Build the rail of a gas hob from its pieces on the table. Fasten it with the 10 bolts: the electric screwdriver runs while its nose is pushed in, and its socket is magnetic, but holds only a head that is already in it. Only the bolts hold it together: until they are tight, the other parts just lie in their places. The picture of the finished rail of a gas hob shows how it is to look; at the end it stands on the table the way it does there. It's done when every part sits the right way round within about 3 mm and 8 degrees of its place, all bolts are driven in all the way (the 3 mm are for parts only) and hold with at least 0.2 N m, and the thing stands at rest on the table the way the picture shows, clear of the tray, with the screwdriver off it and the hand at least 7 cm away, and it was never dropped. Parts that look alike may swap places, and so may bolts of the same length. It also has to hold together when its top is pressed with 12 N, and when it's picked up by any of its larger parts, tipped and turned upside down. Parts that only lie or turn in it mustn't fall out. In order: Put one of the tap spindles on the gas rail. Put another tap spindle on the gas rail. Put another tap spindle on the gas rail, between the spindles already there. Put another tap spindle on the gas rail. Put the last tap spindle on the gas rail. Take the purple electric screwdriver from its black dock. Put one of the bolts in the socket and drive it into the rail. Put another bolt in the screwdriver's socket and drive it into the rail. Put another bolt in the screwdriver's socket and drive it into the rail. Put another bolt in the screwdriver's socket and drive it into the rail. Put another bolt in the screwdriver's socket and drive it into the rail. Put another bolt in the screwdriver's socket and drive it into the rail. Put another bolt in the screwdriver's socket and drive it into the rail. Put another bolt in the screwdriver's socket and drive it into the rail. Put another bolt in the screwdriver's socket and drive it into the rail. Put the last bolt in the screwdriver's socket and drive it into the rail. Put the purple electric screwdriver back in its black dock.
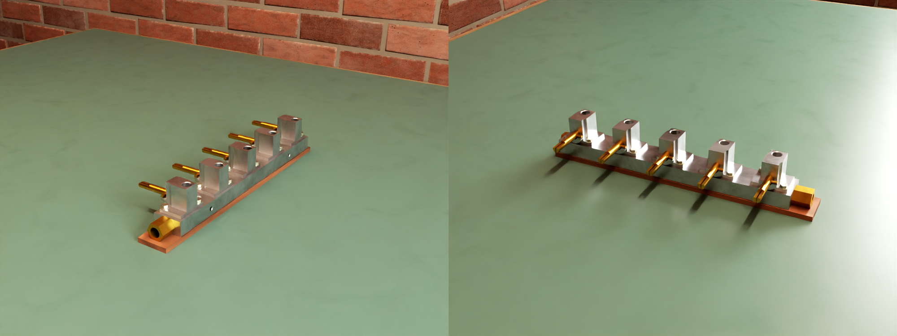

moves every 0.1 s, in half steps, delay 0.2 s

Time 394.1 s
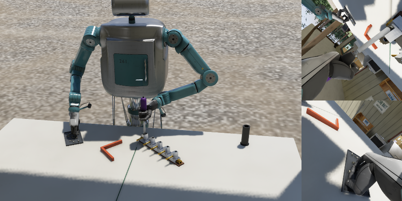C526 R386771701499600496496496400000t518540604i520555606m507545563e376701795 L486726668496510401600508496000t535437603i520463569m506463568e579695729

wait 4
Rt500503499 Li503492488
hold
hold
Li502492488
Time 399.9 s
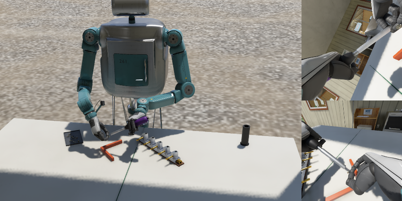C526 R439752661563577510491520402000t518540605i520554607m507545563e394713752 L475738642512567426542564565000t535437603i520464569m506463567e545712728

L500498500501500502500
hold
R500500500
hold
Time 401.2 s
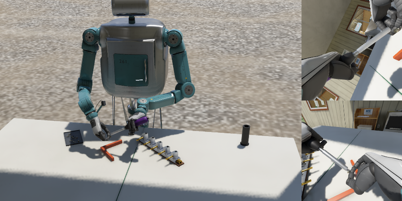C526 R440752660563577510491520402000t518541606i519554607m507544563e394713751 L475738642511567426542564565000t535437603i520464569m505463567e545713728

Rm500500499
hold
hold
Lm501490490
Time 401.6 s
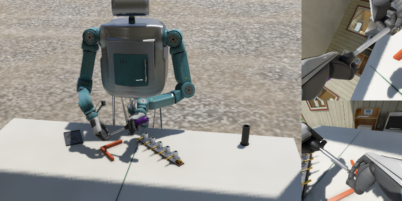C526 R440752660563577510491520402000t518541606i519554607m507545563e394713751 L475738642511567426542564565000t536437603i520463569m505463567e545713728

Li502492488
hold
hold
hold
hold
hold
Li501491488
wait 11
Li502492488
hold
hold
hold
hold
hold
Lm500490491
hold
hold
hold
hold
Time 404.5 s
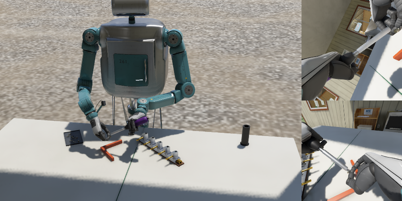C526 R440752660563577510491520402000t518541606i519554607m507545562e394713751 L475738642511567426542564565000t535437603i520464569m505463568e545713728

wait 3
Li503492489
Lm501491490
hold
hold
R497494502
R491484505 Li502492488
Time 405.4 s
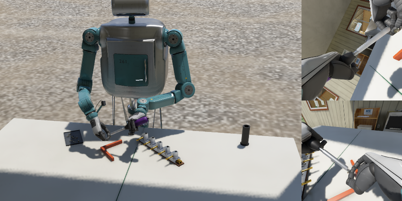C526 R440752660563577510491520402000t518541606i519554607m507545562e394713751 L475738642511567426542564565000t536437603i520464569m506463567e545713728

R491482505
R497488502
R500492500
R505492497 Li501492488
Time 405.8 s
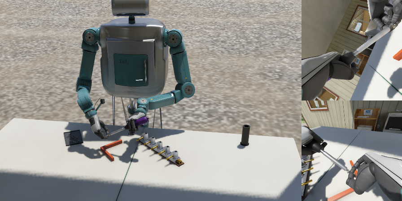C526 R439749661563577510491520402000t518541606i519554607m507545562e393713751 L475738642511567426542564565000t536437603i520464569m506463567e545713728

R508494498
R508494498 Lm500491490
R508494498
R511494498
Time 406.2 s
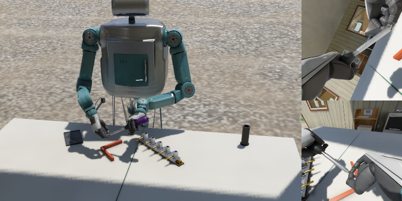C526 R440748661563577510491520402000t518541606i519554607m507545562e393713751 L475738642511567426542564565000t535437603i520464569m506463567e545713728

R515492498t502514491
R519490496
R519490496
R515492498
